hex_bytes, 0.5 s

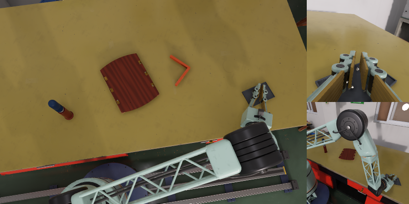R 551 1190 441, 33 28 90, 94 -1 -34, 11. Base. Camera 1235, -1 95 30, 100 1 0

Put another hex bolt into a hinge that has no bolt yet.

7A48288257D87FF82EF02800800800
